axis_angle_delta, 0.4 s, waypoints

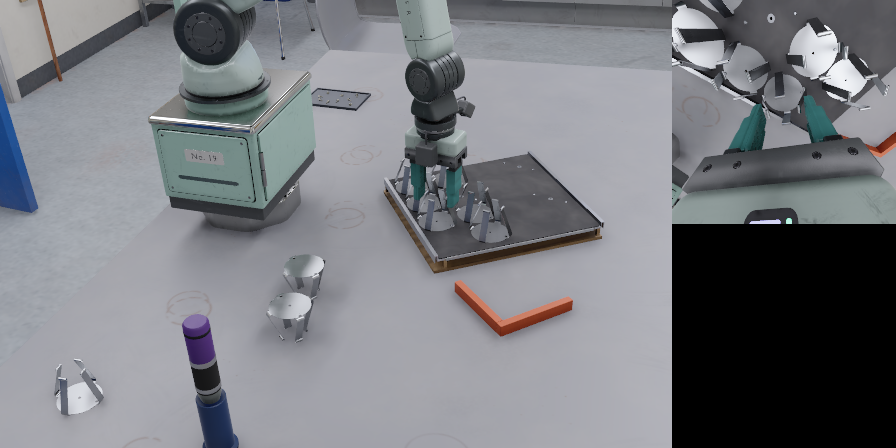R 380 -14 85, 0 0 -100, 98 -18 0, 54. Camera 714 -1230 812, -34 78 -52, 93 36 -7

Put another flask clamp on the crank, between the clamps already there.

position: -1.6 -2.0 2.3; rotation: 0.21 -0.65 -0.73 0.1; gripper: 6.6
